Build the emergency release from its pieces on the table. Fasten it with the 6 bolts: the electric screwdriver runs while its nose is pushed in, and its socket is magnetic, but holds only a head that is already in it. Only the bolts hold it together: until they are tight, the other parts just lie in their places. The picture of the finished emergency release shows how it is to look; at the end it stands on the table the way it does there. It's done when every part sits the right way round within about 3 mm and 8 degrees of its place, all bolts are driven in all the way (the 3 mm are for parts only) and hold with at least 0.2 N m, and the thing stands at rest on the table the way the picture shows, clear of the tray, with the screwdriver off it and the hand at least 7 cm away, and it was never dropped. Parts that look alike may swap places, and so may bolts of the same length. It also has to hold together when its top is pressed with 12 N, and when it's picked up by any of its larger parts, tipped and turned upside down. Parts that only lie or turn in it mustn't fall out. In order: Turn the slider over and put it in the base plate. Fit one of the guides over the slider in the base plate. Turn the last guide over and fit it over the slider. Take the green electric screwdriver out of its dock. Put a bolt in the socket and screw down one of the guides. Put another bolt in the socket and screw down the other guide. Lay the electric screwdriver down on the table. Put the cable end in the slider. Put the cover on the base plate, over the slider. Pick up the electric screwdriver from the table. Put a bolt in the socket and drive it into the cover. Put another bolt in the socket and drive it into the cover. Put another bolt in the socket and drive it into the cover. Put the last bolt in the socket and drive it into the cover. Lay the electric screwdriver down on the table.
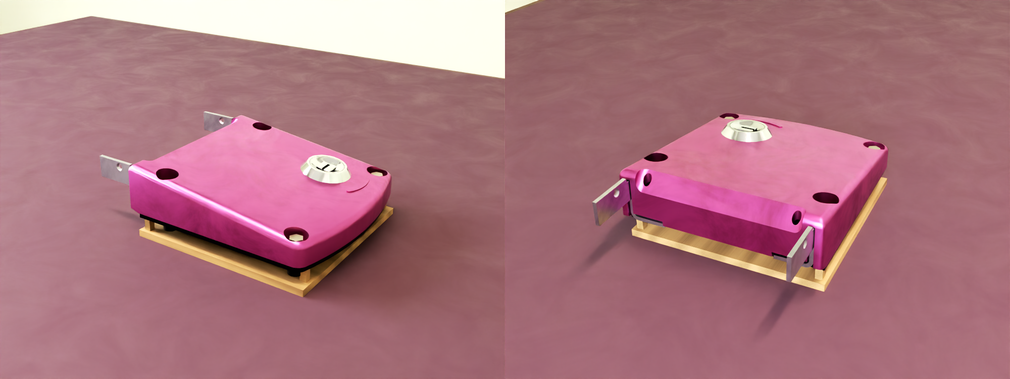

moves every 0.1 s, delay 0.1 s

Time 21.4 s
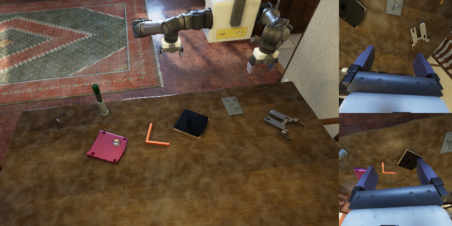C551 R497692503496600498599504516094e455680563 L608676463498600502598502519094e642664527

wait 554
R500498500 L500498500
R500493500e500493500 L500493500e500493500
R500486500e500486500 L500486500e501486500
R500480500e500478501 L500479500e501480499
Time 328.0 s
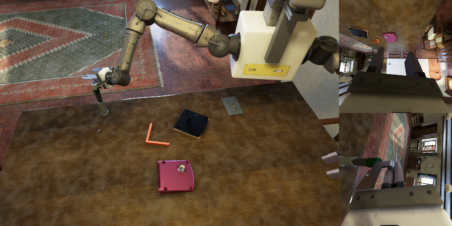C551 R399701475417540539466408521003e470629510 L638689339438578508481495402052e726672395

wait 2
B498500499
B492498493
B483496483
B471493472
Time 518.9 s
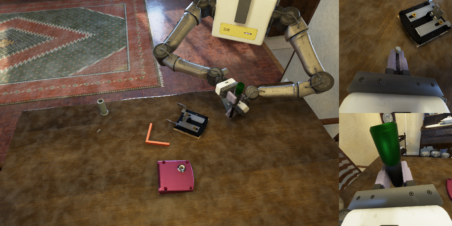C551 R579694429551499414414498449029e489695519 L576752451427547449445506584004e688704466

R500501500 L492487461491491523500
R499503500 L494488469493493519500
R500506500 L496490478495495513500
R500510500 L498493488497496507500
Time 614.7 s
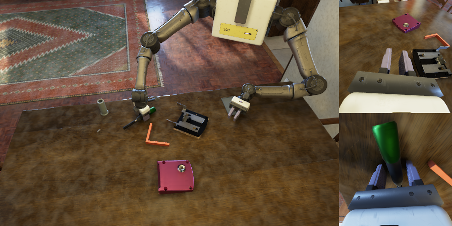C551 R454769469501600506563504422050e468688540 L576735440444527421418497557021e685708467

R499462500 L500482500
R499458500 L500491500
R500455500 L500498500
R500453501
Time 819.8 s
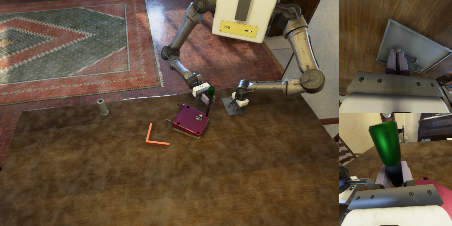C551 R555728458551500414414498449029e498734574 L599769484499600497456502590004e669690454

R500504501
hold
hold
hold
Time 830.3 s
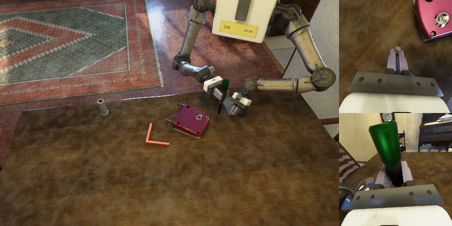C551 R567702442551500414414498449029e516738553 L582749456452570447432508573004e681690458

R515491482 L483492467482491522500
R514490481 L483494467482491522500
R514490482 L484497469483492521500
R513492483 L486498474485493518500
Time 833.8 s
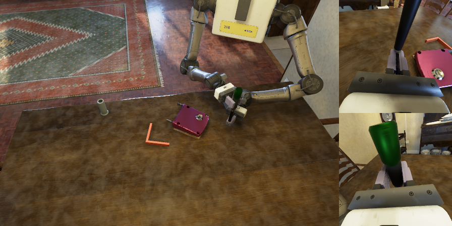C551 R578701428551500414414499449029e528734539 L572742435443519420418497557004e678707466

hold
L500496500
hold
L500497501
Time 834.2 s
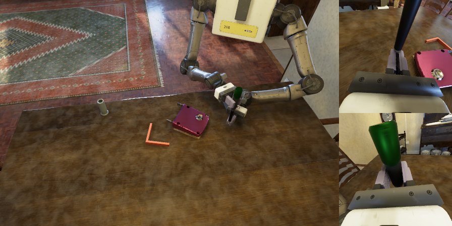C551 R578700428551500414414499449029e528734539 L572742435443519420418497557004e678707466

L500497501
hold
L500497500
hold
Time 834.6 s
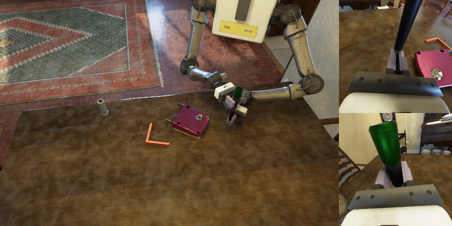C551 R579700428551500414414499449029e528734539 L572741435443520420418497557004e679706466

hold
hold
hold
hold
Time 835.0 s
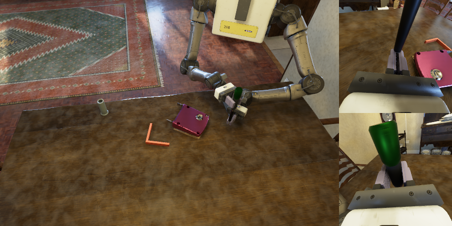C551 R578701428551500414414499449029e528734539 L572741435443519420418497557004e679706466

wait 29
L500499500500500500518
hold
hold
hold
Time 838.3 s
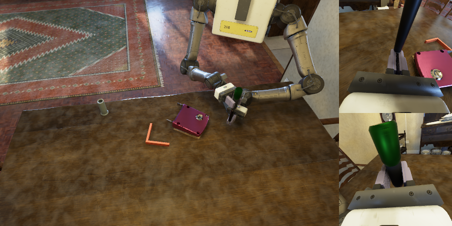C551 R578701428551500414414499449029e528734539 L572741435443519420418497557004e679706466

hold
hold
hold
R499498499 L501501501
R498497498 L502500503
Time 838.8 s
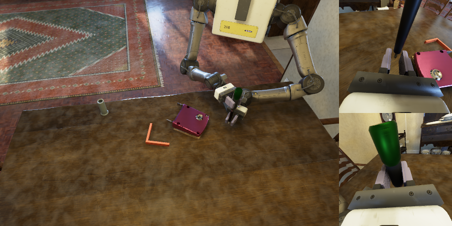C551 R578701428551501414414499449029e528734539 L572741436443519420418497557022e679706466

R493496495 L504499508500501500500
R487496494 L504498514499503501492
R475498497e475493500 L496493522498509502500e507497500
R464502502 L486488528496515503500
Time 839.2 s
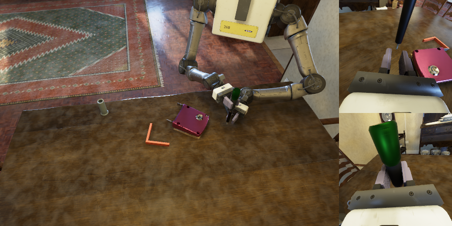C551 R575700427551500414414499449029e525733538 L573740440441518421420497560022e681706467

R453506508 L478484531494521504500
R450508512e450489520 L474484533493524504500
R450509513 L472484536493527504500
R452509511 L473485541492528503500
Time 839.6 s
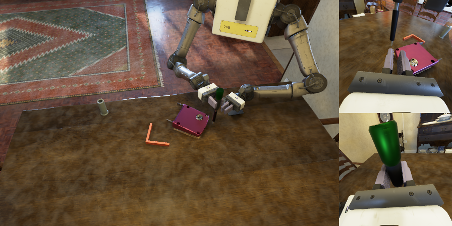C551 R553703431551500414414499449029e503728546 L564733456416507446446500584014e681704465

R451509511e449475520 L477487543492528501500
R451509511e446466519 L481489544491527500500
R452508510 L486493541491525499500
R455507510501501500500e472482519 L491496538491523498500e496495495
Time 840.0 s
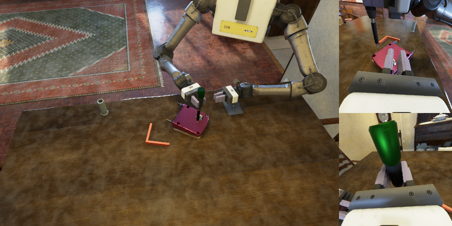C551 R535707435551500414414499449029e487719552 L558729472403502477477510597014e680703464

R458508510 L495499537491523496500
R461511511 L498501541490525495500
R465511509 L500504541489525494500
R477511506 L502507537489523493500e506526520
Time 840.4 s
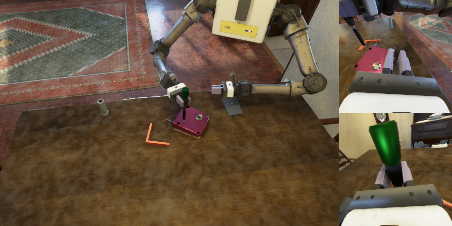C551 R516711440550501414414499450029e481719562 L558730489401509514516526595014e678702463

R489510503 L505510532488521493500e507530524
R496507501 L509514531488520492500
R497503499 L510514530487520491500
L513518525485520489500
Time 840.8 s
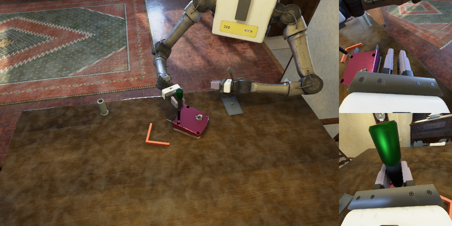C551 R513715441550501414414500450029e483721564 L562735500410522537542537583014e680709469

R500500500 L517521522484520487500
L520523518484519486500
L522524512483517485500
L524525505482516484500
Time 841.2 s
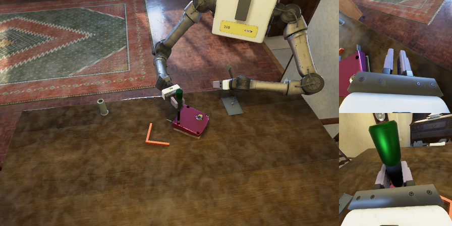C551 R513715441550501414414499450029e484721563 L571745508431551552572543554014e675701462

L526525500481514483500
L526524494480512482500
L527523489479511481500
L527520483479509481500
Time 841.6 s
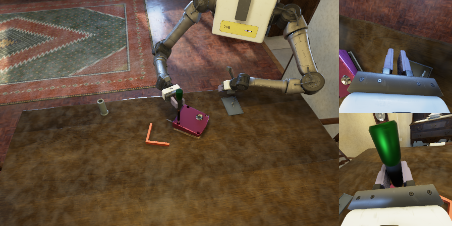C551 R513715441550501414414499450029e484721563 L581753505453576545588536531014e672697459

L527516480479507481500
L527512477479505481500
L526509475480503482500
L524508475482502484500
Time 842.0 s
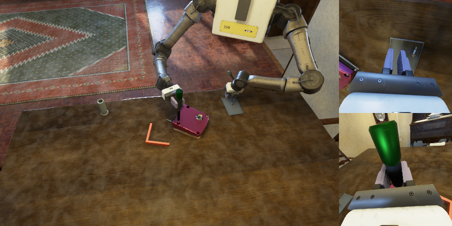C551 R513715441550501414414499450029e484721563 L593758496480595522597517514014e668691455

L520508478484501486500
R500500500 L513511485489501490500
L507514492494500495500
L503511498498500498500
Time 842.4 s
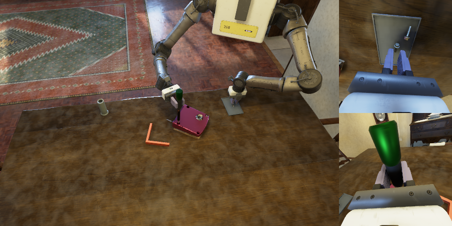C551 R513715441550501414414499450029e484721564 L600762488497600502599503511014e664689454

L501505500
hold
hold
hold
hold
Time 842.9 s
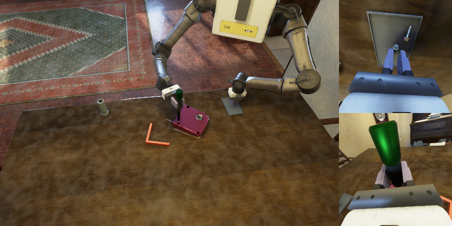C551 R513715441550501414414499450029e484721564 L600764488497600502599502511014e664690454

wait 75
L500501499
R500500499 L500504497
R499501498 L499507495500501500500
R499502498 L499511494
R499504498 L499512494500501500500
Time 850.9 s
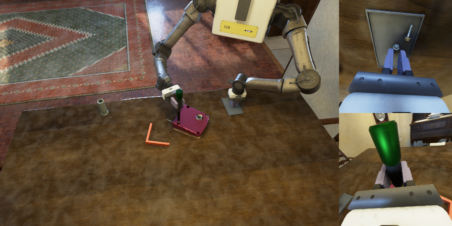C551 R513715441550501414414499450029e484721563 L600765487498600502599502510014e664690454

R500506499 L500510497
R501508499 L500507498
R500508499 L499504500
R499507500
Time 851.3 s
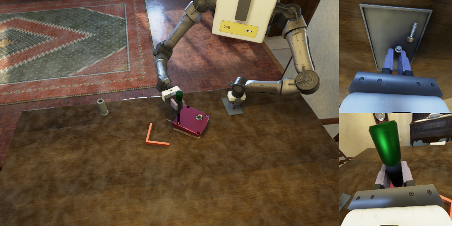C551 R513718440550501414414499450029e486723563 L600769486498600502600502509014e664692455

R499505500
R500503500
hold
hold
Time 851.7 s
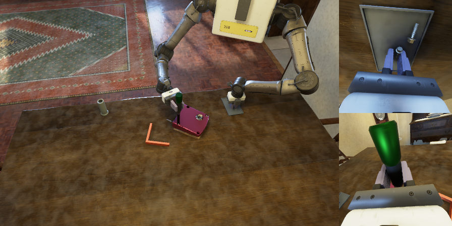C551 R513720440550501414414499450029e488724563 L600770486498600502600502509014e663692455

L500500500500500500486
hold
hold
hold
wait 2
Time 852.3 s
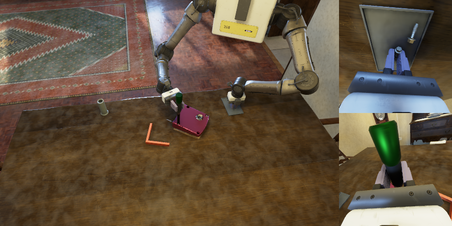C551 R513720440550501414414499450029e488724563 L600770486498600502600502509006e663692455

hold
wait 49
R500501500
R500503500
R500504500
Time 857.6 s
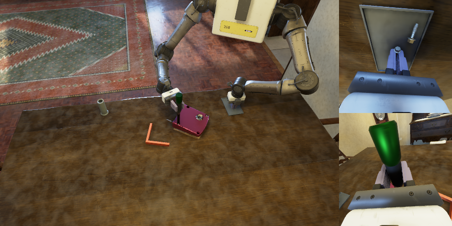C551 R513721440550501414414499450029e488725563 L600770486498600502600502509004e663692455

R500504500
R500503500
hold
hold
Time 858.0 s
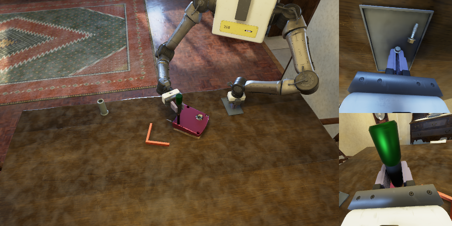C551 R513722440550501414414499450029e489726563 L600770486498600502600502509004e663692455

hold
hold
hold
R500500500
hold
R500500501
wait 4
R500500499
R500501499
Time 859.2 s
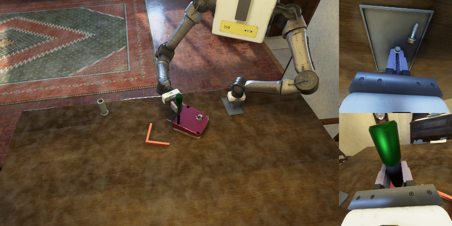C551 R513723441550501414414499450029e489726563 L600770486498600502600502509004e663692455

R500502500
R500502500
R500502500
hold
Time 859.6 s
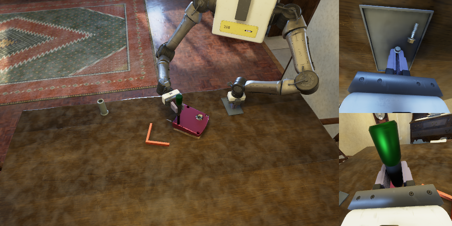C551 R513724441550501414414499450029e490726563 L600770486498600502600502509004e663692455

hold
R499500499
hold
hold
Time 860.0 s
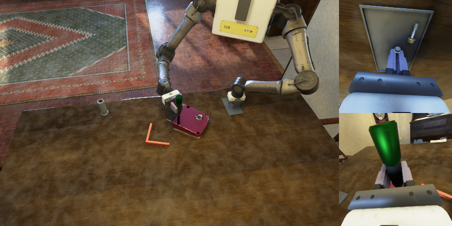C551 R513724440550501414414500450029e490726563 L600770486498600502600502509004e663692455

R500499500
hold
R500500500
R500502500
R500503500
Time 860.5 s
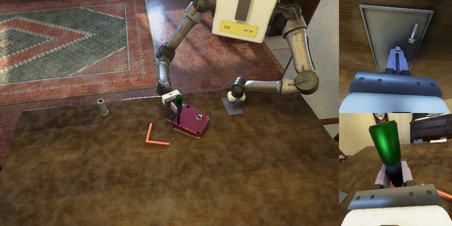C551 R513724440550501414414499450029e490726563 L600770486498600502600502509004e663692455

R500503500
R499503499
R499503499
hold
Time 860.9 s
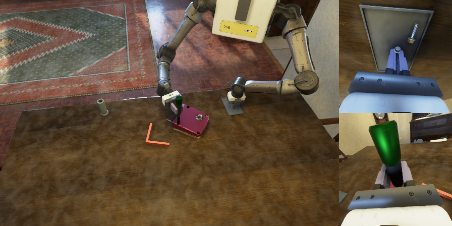C551 R513726440550501414414500450029e491727563 L600770486498600502600502509004e663692455

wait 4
R500500500
R500501501
hold
hold
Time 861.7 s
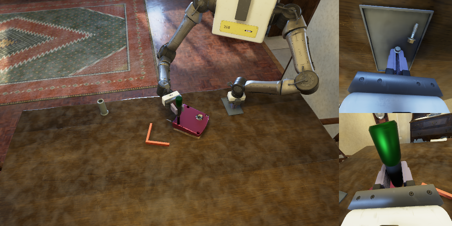C551 R513727441550501414414500450029e492728563 L600770486498600502600502509004e663692455

hold
R500499500
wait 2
R501501500
R501502500
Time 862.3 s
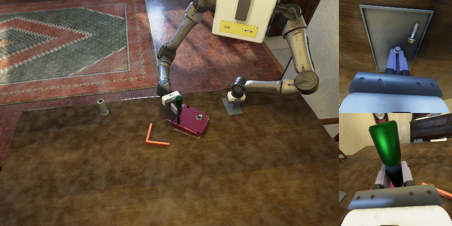C551 R513727441550501414414499450029e492728563 L600770486498600502600502509004e663692455

hold
R500501500
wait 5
R500502501
hold
